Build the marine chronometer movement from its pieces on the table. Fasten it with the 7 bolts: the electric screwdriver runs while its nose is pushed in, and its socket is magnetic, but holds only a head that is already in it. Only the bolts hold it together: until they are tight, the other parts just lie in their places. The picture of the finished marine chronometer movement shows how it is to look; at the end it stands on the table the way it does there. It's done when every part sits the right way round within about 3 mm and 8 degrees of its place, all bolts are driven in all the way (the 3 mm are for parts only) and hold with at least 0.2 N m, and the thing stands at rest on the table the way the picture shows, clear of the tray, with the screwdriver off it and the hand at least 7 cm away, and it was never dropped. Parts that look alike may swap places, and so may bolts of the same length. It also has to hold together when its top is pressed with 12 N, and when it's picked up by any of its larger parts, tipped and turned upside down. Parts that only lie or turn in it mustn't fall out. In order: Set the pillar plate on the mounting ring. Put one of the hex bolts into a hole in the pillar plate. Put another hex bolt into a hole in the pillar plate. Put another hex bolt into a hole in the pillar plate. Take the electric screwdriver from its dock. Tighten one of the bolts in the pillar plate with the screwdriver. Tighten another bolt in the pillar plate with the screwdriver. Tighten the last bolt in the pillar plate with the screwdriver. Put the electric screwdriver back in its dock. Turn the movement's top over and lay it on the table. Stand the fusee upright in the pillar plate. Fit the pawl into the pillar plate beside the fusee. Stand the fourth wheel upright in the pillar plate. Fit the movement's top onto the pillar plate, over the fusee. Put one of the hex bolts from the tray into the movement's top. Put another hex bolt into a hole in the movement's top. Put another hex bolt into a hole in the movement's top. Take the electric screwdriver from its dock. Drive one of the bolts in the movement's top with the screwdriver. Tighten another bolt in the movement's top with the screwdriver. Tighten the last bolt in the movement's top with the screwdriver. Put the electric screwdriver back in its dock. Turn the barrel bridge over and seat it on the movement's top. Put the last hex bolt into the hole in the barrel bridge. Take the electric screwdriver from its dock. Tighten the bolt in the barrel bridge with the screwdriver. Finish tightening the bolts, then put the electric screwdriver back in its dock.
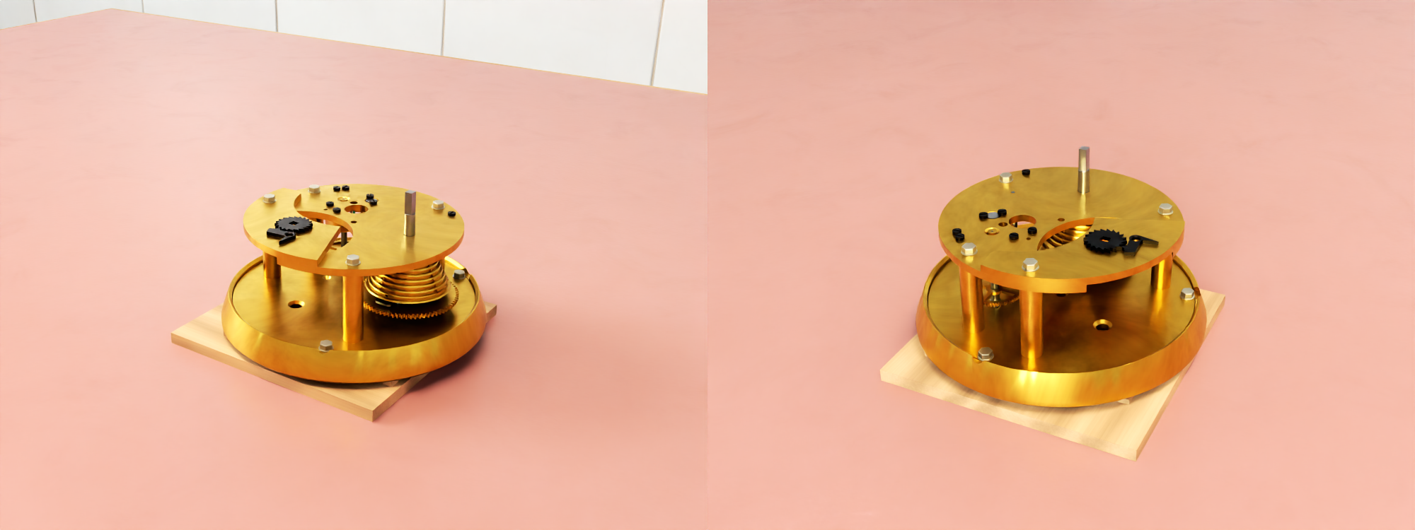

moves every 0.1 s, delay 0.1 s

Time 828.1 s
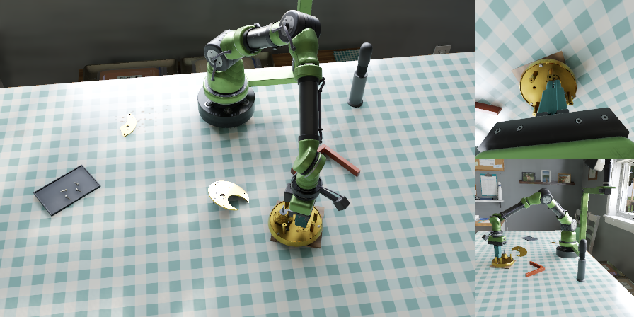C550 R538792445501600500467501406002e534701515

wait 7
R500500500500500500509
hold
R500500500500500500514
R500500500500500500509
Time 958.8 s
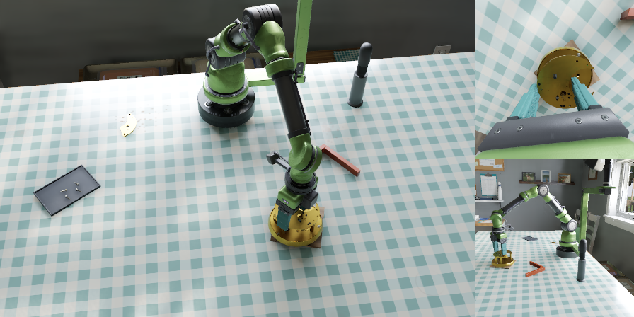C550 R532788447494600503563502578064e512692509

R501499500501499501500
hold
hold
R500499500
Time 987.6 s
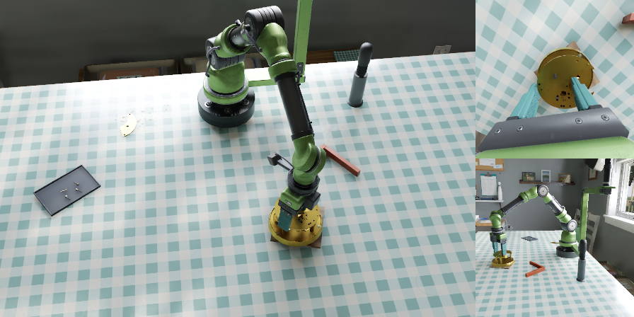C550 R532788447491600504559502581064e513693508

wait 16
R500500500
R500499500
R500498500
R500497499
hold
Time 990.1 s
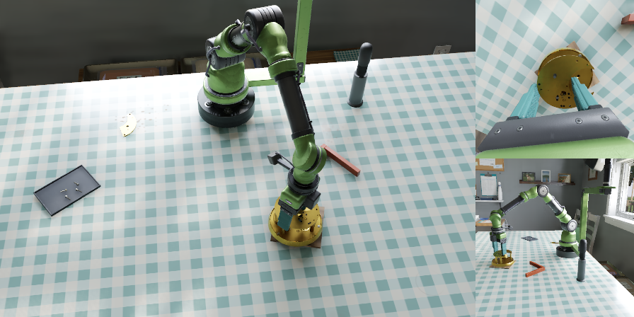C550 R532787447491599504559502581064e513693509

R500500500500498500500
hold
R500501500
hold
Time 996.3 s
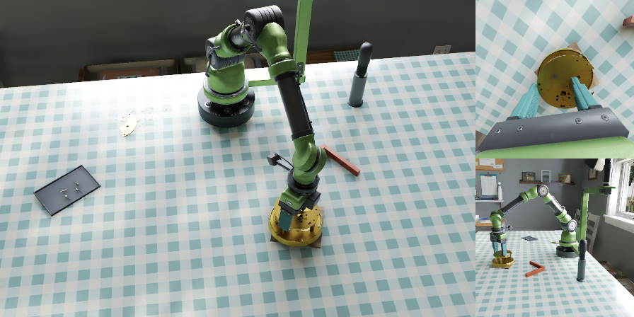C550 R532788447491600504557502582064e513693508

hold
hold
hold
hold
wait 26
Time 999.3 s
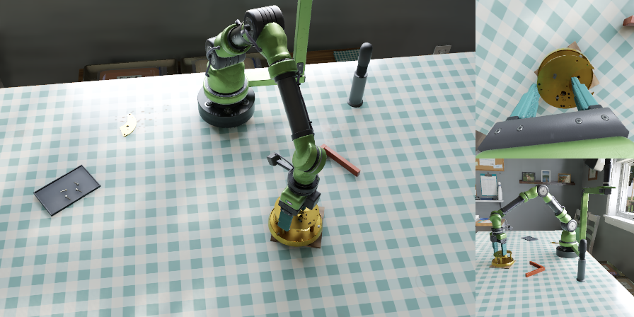C550 R532788447491600504557502582064e513693508

hold
hold
hold
hold
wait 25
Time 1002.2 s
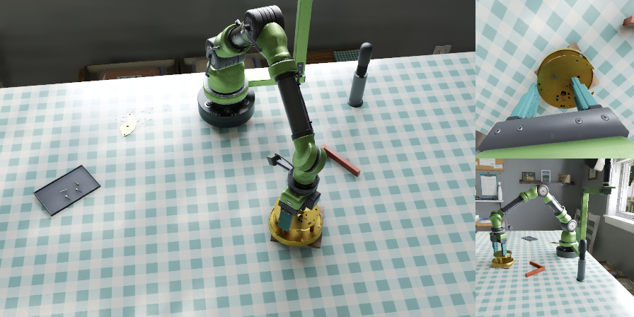C550 R532788447491600504557502582064e513693508

hold
hold
hold
hold
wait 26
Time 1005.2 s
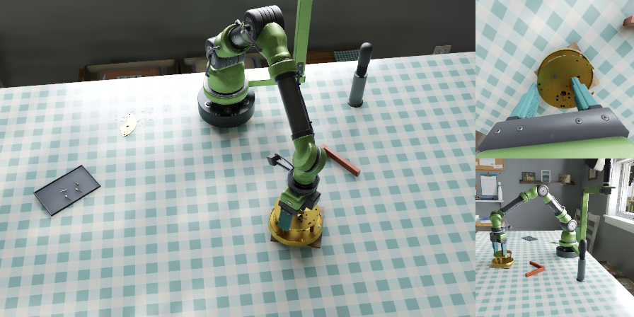C550 R532788447491600504557502582064e513693508

hold
hold
hold
hold
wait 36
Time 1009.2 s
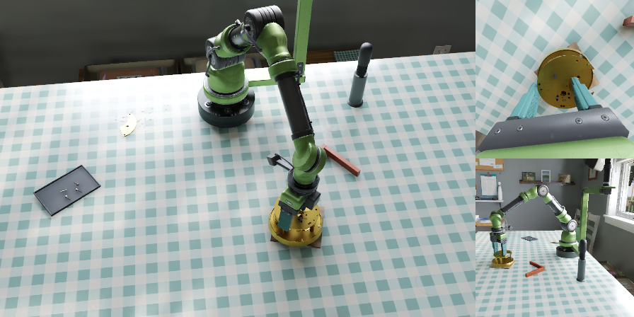C550 R532788447491600504557502582064e513693508

hold
hold
hold
hold
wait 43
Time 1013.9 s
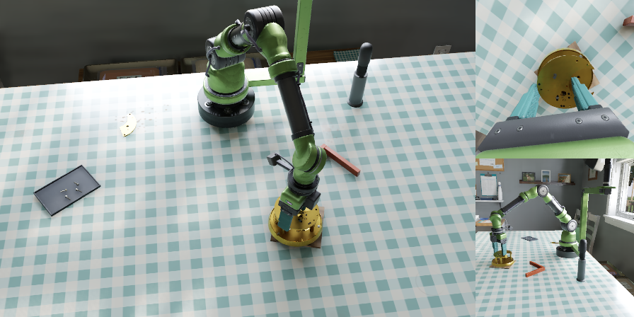C550 R532788447491600504557502582064e513693508

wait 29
R500499500
hold
R500498500
hold
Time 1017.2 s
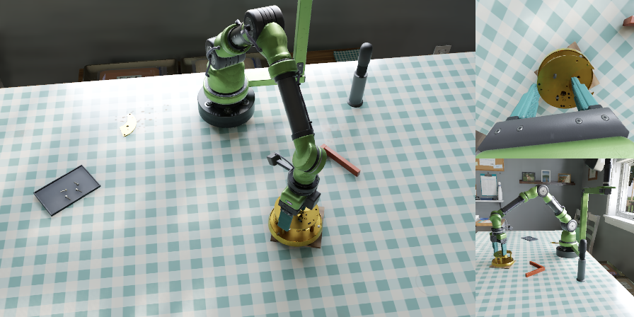C550 R532788447491599504557502582064e513693509

R501498500
R501498500500499500500
hold
R500499501500498500500
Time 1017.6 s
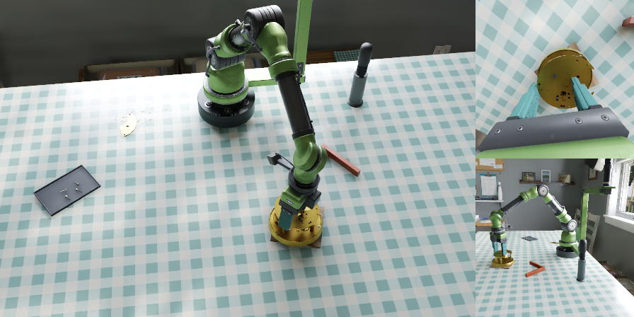C550 R532787447491599503556503582064e513693509

hold
R499500501500499500500
R499501500500499500500
hold
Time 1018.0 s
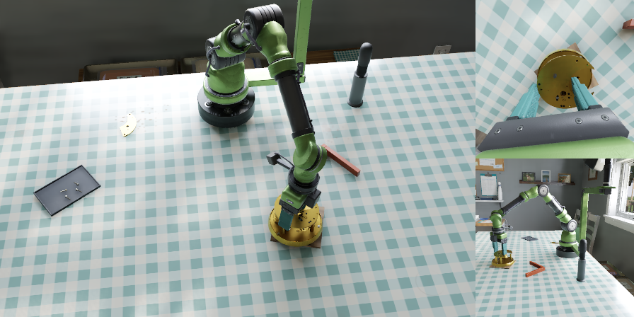C550 R532787447490599503555503584064e513692509

R500501500
R500501500
hold
R500500500
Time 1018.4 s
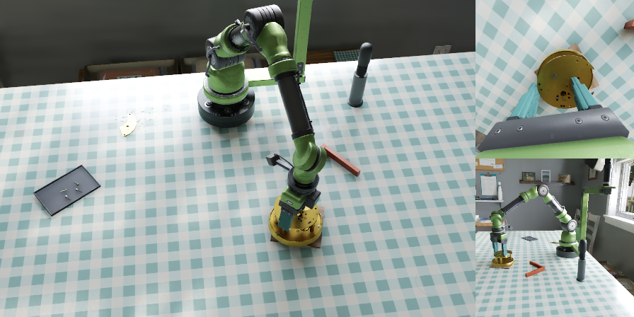C550 R532788447490599503554503584064e513693509

R500500500
hold
hold
hold
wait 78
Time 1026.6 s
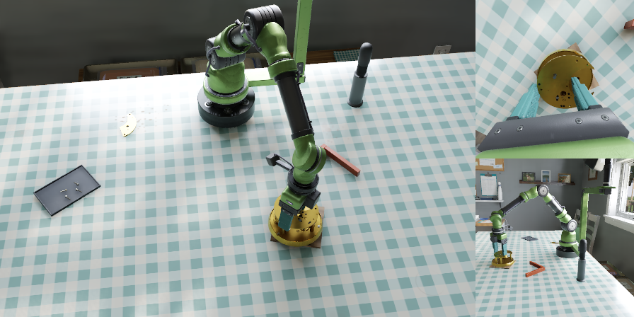C550 R532788447491600503555502584064e513693509

hold
hold
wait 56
R500501500500501500500
hold
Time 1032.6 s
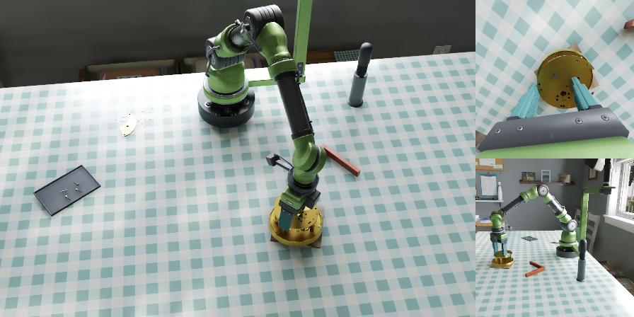C550 R532788447491600503555502584064e513693509

R500501500500502499500
R500501500499502499500
R500501500499502500500
R500501500500502500500
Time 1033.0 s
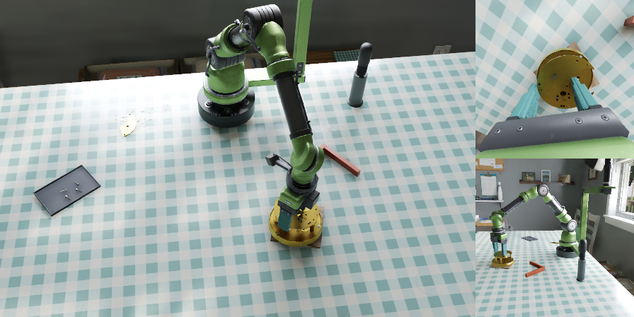C550 R532789447492600502557502582064e513692509

R499501500500502499500
R499501500500502499500
R499501500500502500500
R499501500500502500500
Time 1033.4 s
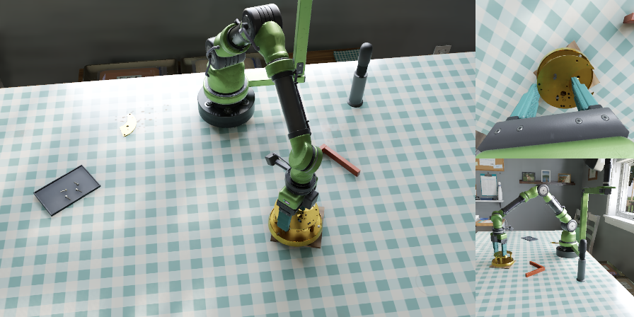C550 R532789447494600502559502581064e512692509

R499501500500502500500
R500501499500502500500
R500501499500502500500
hold
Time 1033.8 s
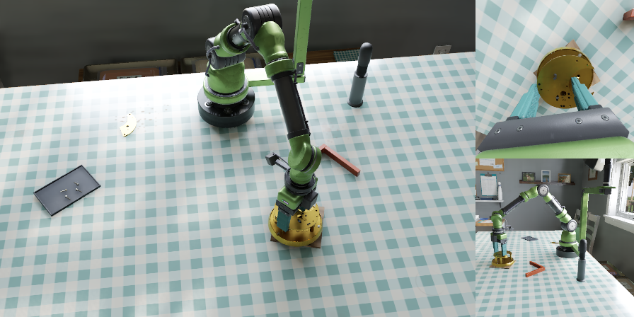C550 R532789447495600502562501579064e512692509

hold
hold
hold
hold
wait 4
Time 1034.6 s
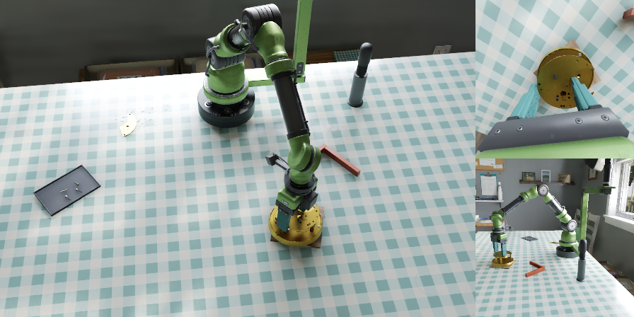C550 R531789447495600502562501578064e512692509

hold
hold
hold
hold
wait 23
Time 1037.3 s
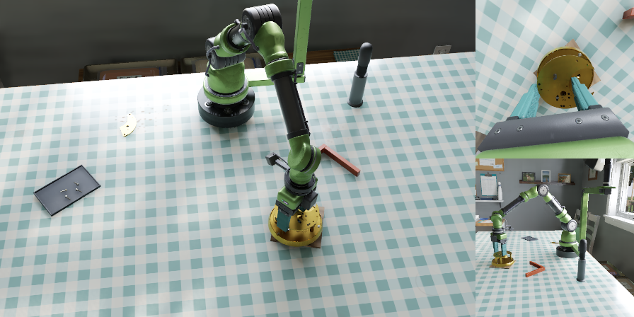C550 R531789447495600502562501578064e512692509

hold
hold
hold
hold
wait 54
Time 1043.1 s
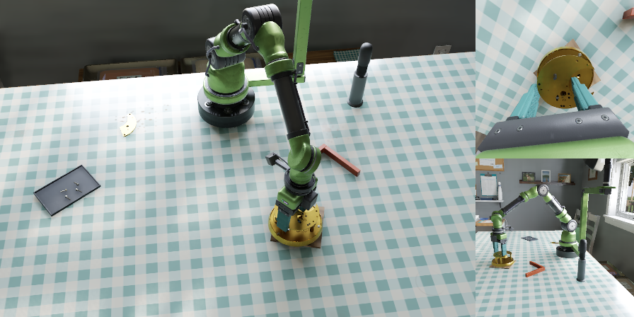C550 R531789447495600502562501578064e512692509

hold
hold
hold
hold
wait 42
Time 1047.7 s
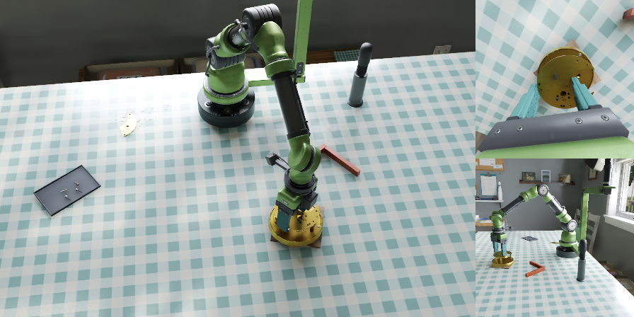C550 R531789447495600502562501578064e512692509

R499501500
hold
R499501501
R499500501500499501500
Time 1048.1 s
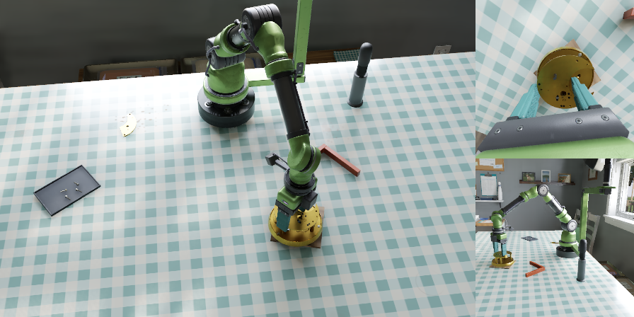C550 R531789447495600502562501578064e512692509

hold
hold
R500499500
hold
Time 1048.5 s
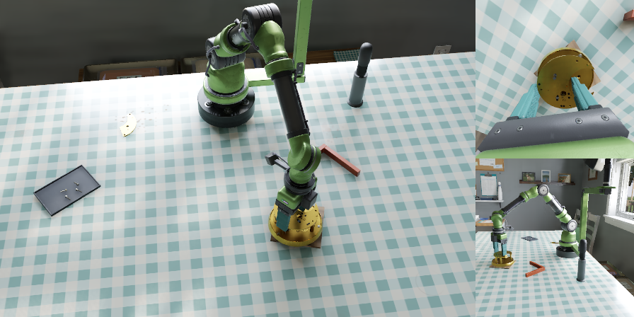C550 R531789447494600502561502579064e512692509

hold
hold
R500499499
R501499499500501500500
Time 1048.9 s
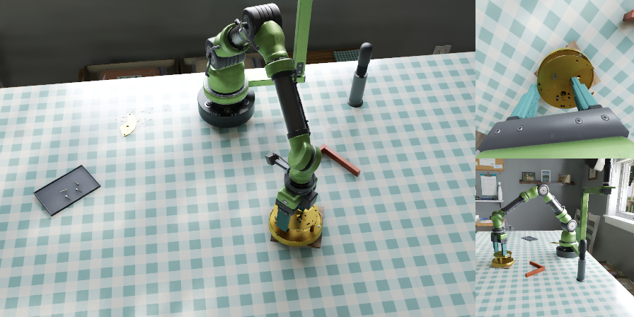C550 R531789447494600502561502579064e512692509

R501499499500502500500
R501499499
R501499498500501499500
hold
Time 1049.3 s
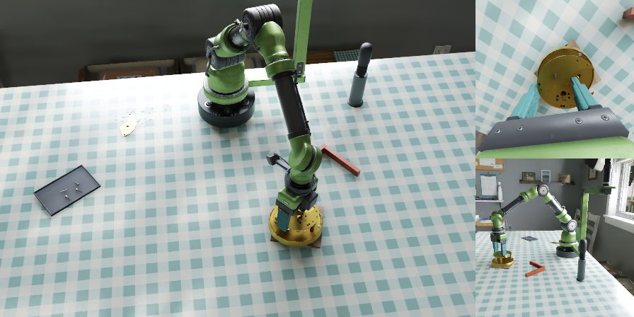C550 R531789446494600502563502578064e512692509

hold
R501499500
hold
hold
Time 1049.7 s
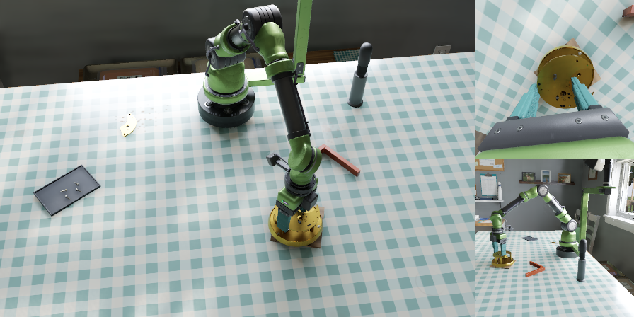C550 R532788446495600502563501577064e512692509

hold
hold
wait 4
R499500500
R499500501
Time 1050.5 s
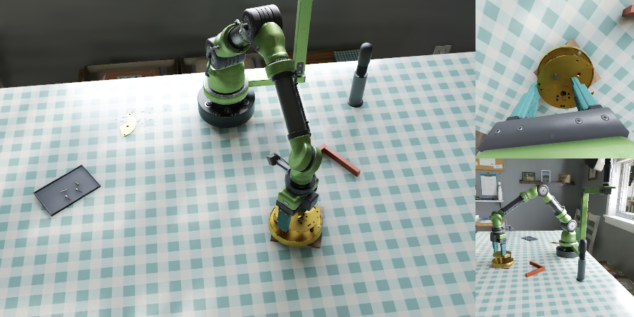C550 R532788446495600502563502577064e512692509

R499499501500501500500
R500499500
R500500500
R500501500
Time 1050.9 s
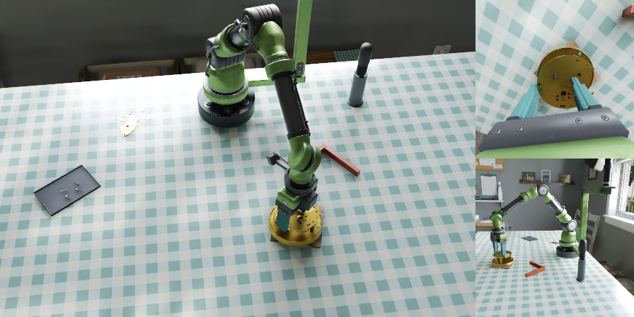C550 R531788446495600502564502577064e512692509

R500501500
R500501501500499500500
hold
R500501501501499500500
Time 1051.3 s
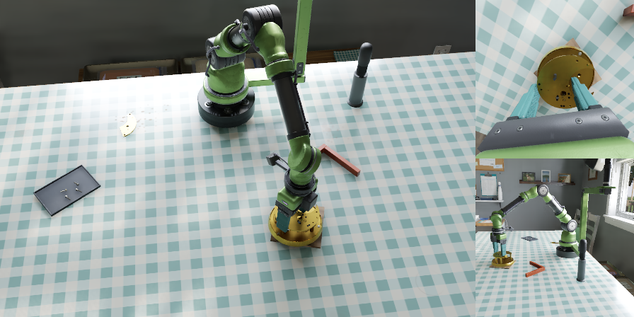C550 R531789446495600502563502577064e512692509

hold
hold
hold
hold
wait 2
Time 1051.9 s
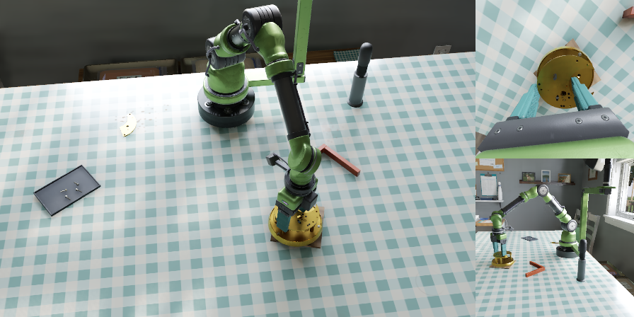C550 R531789447495600503563501578064e512692509

hold
hold
hold
R500500500
R500500500500500501500
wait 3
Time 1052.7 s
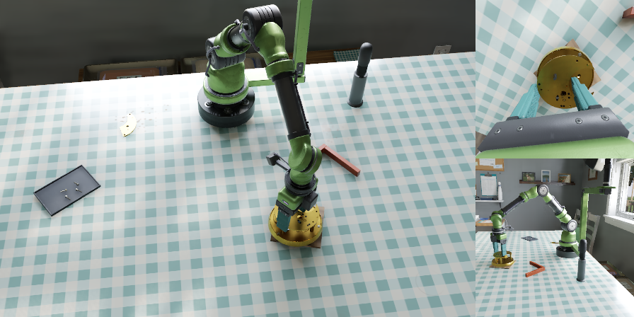C550 R531789447494600503563502578064e512692509

hold
R500500499500500499500
R500501499499500498500
R499500500499500498500
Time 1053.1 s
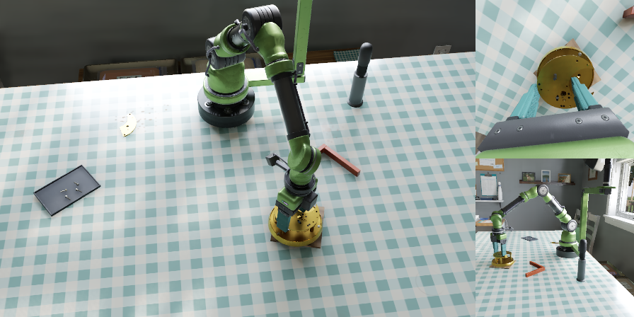C550 R531789446496600502563501578064e512692509

hold
R500500500500500499500
hold
hold
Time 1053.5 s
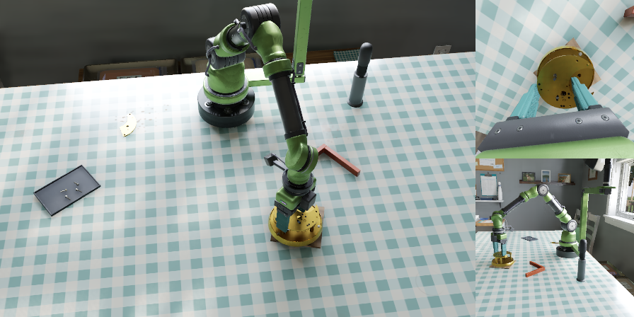C550 R531789446497600501563501578064e511692509

hold
hold
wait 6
R500500500500500501500
R500499500501500502500
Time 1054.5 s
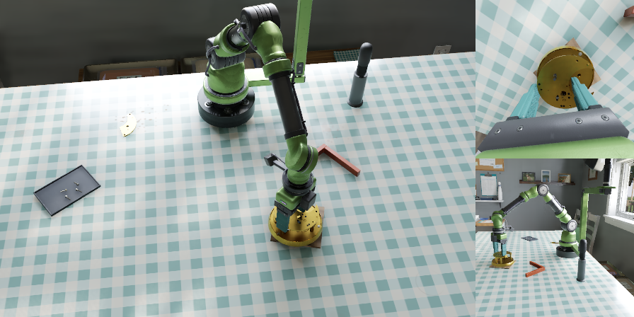C550 R531789446497600501563501578064e511692509

R500499500501500502500
R500499499501500502500
R500499500
hold
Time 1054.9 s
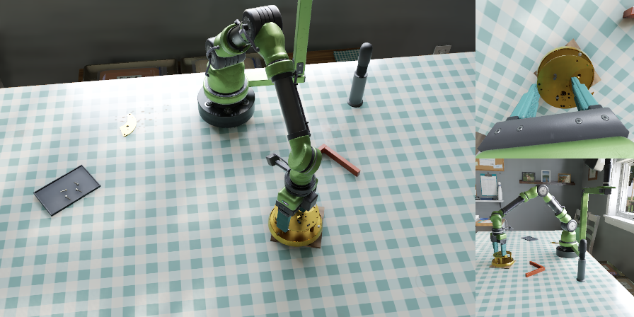C550 R531789446494600503563501578064e512692508

hold
R500500500500500499500
R500501500499500498500
R500501500499500498500
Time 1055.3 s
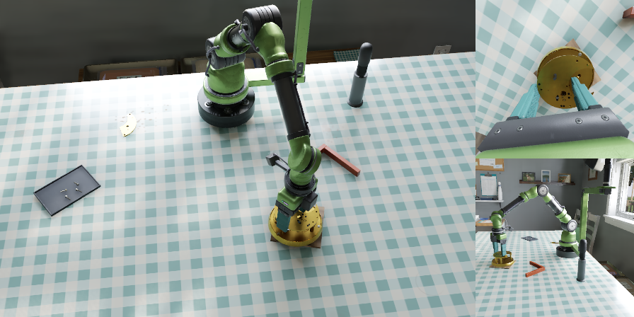C550 R531789446495600503563501578064e512692508

R500501501499500498500
Re502499502
hold
hold
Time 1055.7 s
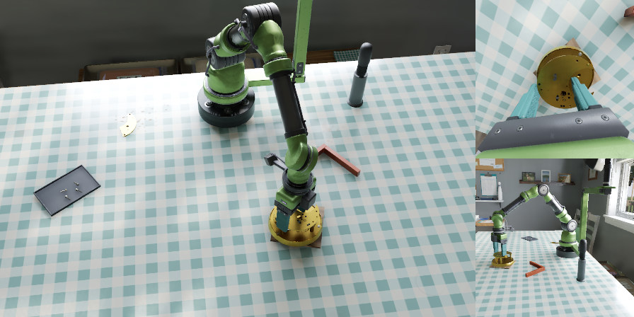C550 R531789447497600501563501578064e512692509

hold
hold
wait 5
R500500500499500499500
hold
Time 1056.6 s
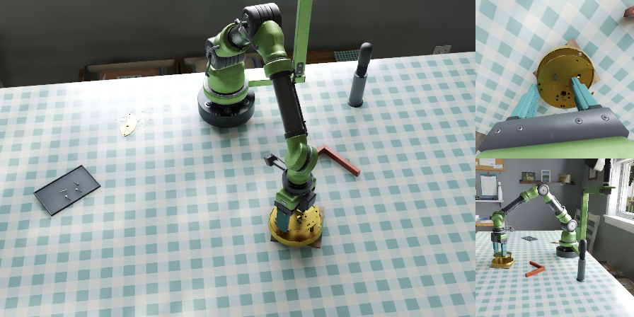C550 R531789447498600501563501578064e512692509

R500500500500500499500
R500501501500500499500
R500501501499500499500
R500501501500500499500
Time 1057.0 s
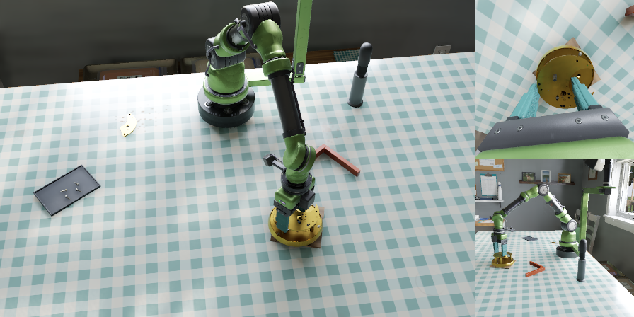C550 R531790447499600500563500578064e511691510

hold
hold
hold
hold
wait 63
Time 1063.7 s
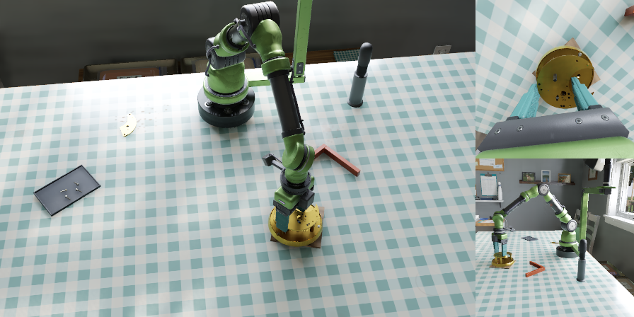C550 R531790447500600500563500578064e511691510

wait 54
R501500500
hold
hold
R501499499
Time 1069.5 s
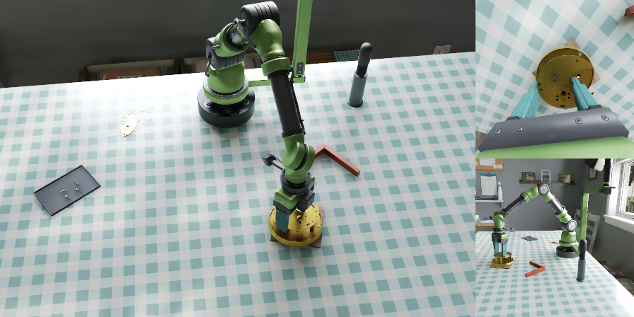C550 R531790447500600500563500578064e511691510

hold
R500499499
hold
hold
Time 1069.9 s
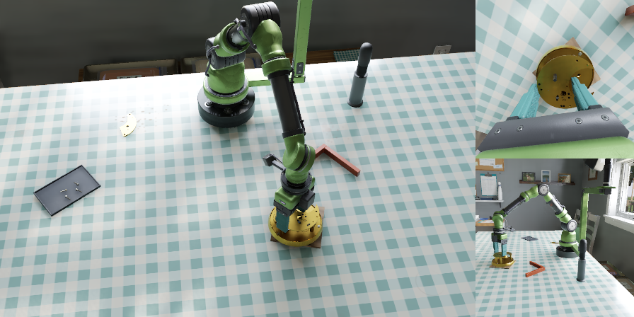C550 R531790447500600500563500578064e511691510

hold
hold
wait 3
R500500500500500499509
hold
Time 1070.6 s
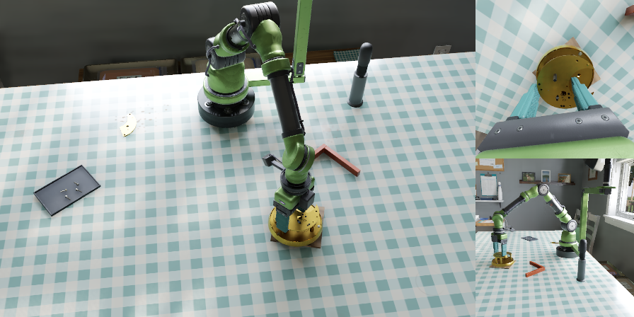C550 R531789446500600500563500578064e511691509

R500500500500500500514
R500500500500500501510
hold
R500499500
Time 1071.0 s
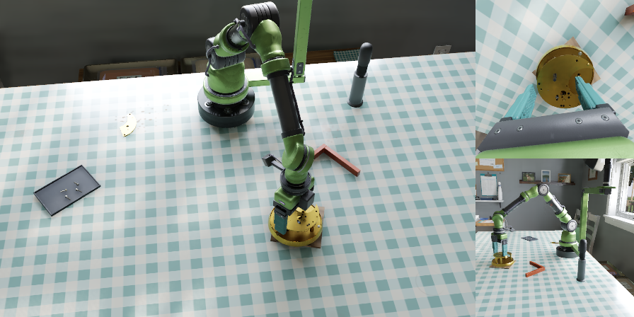C550 R531789446500600500563500578078e511691509

R500498500
R500494500
R500489500
R500487500
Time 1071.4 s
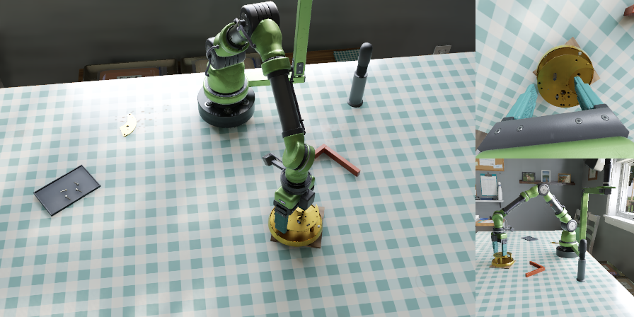C550 R531788446500600500563500578074e511691510

R500487501
R500489501
R500491500
R500495500
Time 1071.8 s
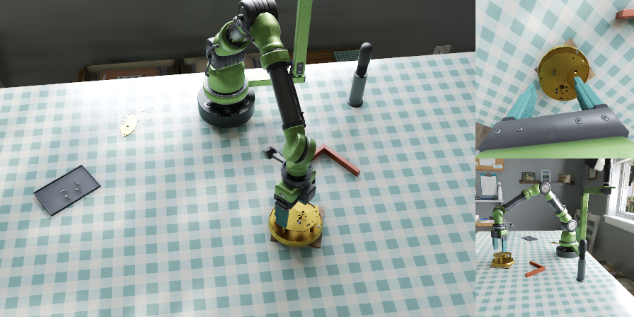C550 R531783447500600500563500578074e510689512

hold
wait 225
R499500500500500500460
R494499498499499501460
R488497497499497502460
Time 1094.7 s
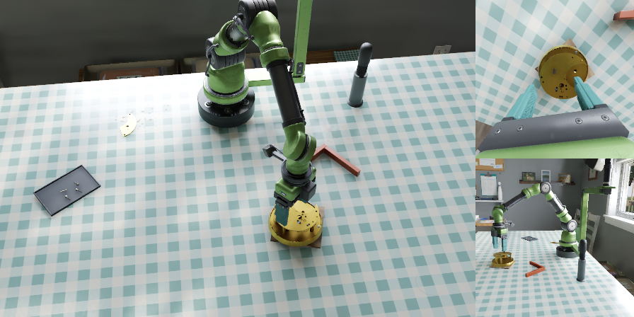C550 R531782447500600500563500578074e510688512

R477493495499495504500
R466491494499494506500
R457492495499492507471
R450494497498491509500
